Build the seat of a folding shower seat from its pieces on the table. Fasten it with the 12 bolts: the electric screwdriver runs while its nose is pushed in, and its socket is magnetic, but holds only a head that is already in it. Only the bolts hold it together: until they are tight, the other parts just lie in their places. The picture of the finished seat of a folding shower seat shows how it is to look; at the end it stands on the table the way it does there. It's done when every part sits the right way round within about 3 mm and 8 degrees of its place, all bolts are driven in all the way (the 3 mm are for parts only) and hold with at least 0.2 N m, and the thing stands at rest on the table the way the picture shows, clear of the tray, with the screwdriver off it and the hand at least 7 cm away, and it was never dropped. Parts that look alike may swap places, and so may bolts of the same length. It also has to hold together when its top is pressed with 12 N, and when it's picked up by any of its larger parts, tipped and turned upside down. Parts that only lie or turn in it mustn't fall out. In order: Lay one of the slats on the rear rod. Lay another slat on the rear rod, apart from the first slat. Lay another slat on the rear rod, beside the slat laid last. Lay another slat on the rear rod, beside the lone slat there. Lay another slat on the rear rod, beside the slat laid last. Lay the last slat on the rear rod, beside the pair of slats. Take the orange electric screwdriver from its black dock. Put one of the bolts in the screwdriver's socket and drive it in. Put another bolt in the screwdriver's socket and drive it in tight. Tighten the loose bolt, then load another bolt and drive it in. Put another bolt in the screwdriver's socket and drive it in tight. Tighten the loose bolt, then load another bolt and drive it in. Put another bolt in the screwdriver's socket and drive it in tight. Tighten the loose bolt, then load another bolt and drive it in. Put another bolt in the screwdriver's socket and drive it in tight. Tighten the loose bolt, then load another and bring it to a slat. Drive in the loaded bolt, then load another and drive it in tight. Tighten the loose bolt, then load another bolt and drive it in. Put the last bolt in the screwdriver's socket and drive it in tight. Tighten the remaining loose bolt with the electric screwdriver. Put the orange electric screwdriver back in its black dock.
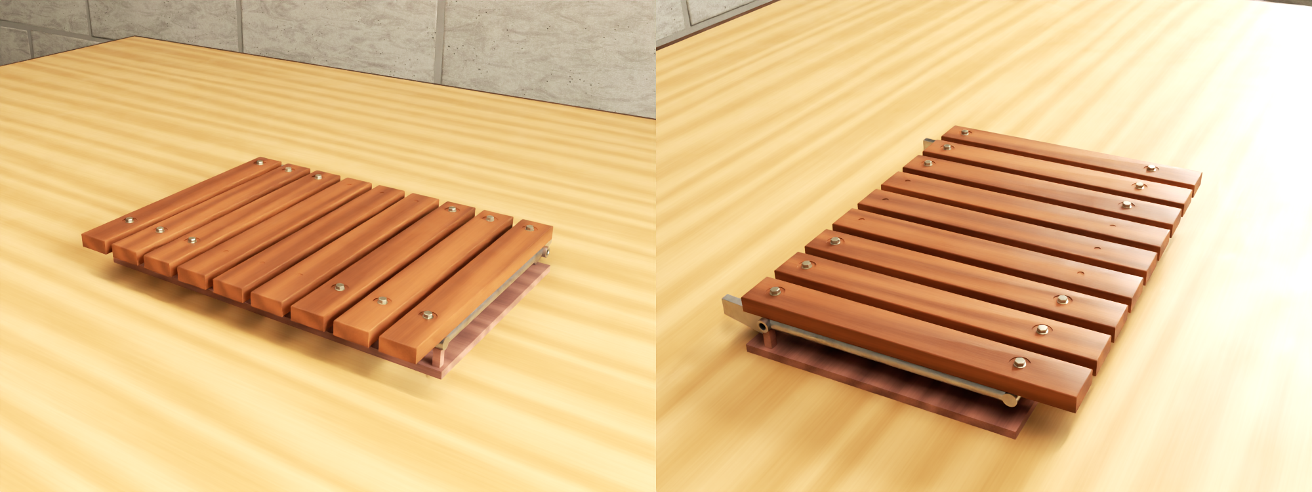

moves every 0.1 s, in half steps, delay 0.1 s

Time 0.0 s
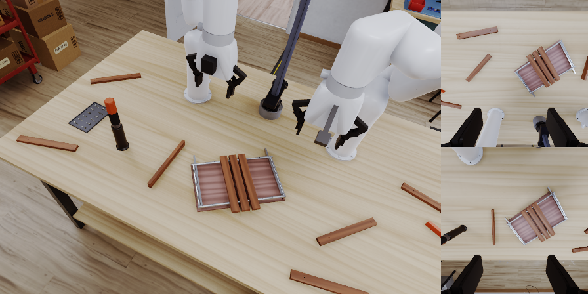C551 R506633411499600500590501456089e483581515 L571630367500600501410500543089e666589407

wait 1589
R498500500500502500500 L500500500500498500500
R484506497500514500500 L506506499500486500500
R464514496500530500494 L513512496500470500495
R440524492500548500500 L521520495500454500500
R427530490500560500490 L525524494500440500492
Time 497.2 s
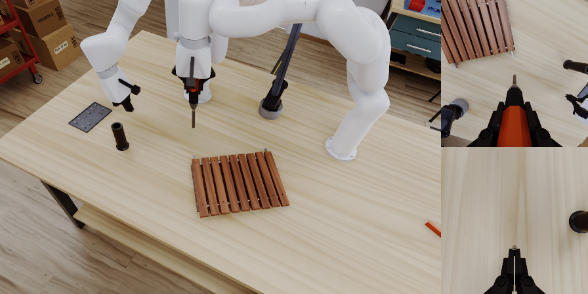C551 R430707464538591485458503409001e481580502 L491649431500600501400500503031e598594433

R604492470479502456500
R601492464479502458500
R597492451479500458500
R599492443477500458500
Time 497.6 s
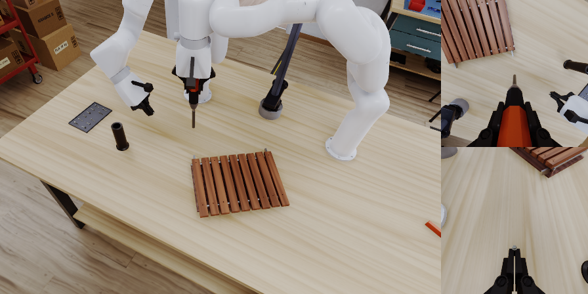C551 R451705457563573473458503409001e480581499 L491649431500600501400500503031e598594433

R596492435477502458500
R592494432479502456500
R593496430479502456500
R588496433478502460500
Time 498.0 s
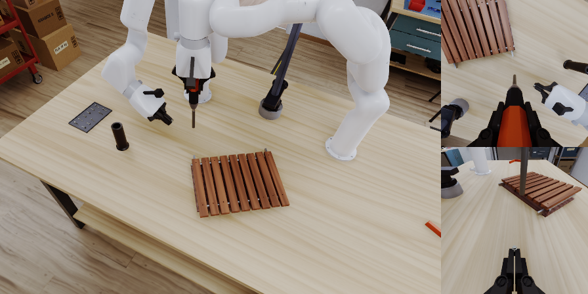C551 R471704444581546464459502409001e473585487 L491649431500600501400500503031e598594433

R578498444483502469500
R564498456487502478500
R550502470
R540504478
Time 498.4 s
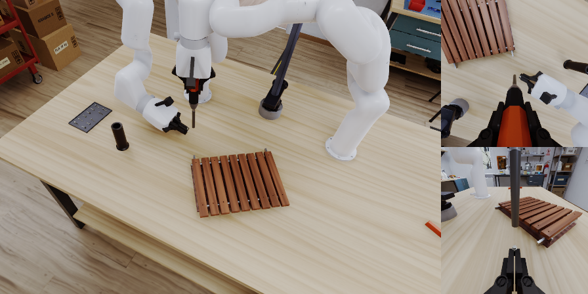C551 R485704434587529460458501409001e469588479 L491649431500600501400500503031e598594433

R522504487
hold
R500500500
hold
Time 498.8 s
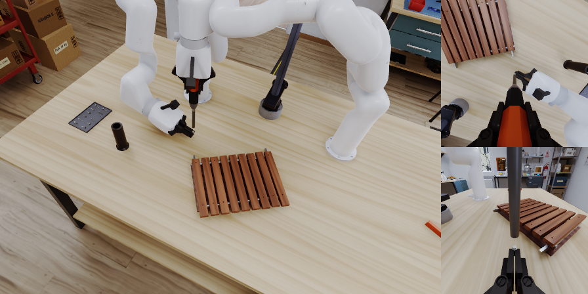C551 R488704433587529460458501409001e470588479 L491649431500600501400500503031e598594433

hold
hold
hold
hold
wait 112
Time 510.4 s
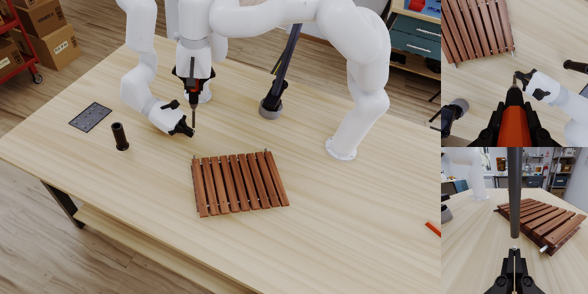C551 R488704433587529460458501409001e471588479 L491649431500600501400500503031e598594433

hold
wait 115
L500500500
L500504500
L500508500
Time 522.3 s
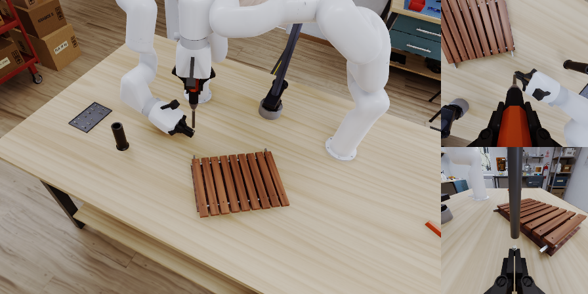C551 R488704433587529460458501409001e471588479 L491649431500600501400500503031e598594433

L500508500
L500508500
L500508500
L500508500
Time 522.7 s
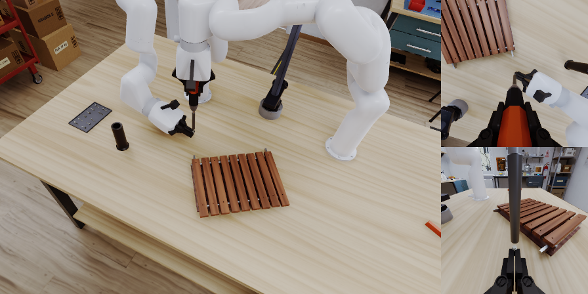C551 R488704433587529460458501409001e471588479 L491652431500600501400500503031e598593433

L500506500
L502506500
L502508500
L500506500
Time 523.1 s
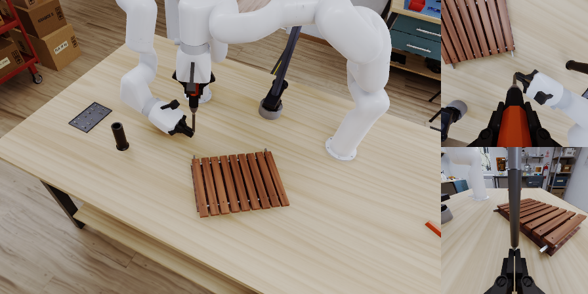C551 R488704433587529460458501409001e471588479 L492654431500600501400500503031e598593432

hold
L500500500
hold
L500498500
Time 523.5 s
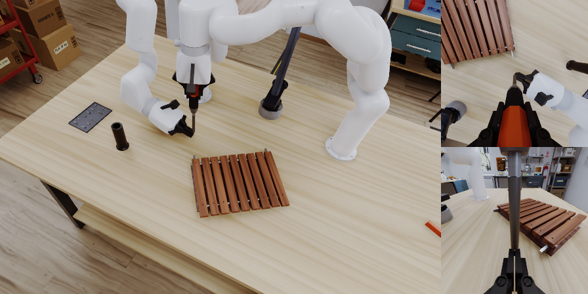C551 R488704433587529460458501409001e471588479 L491655431500600501400500503031e598593432

Le498502486
hold
hold
R500498500
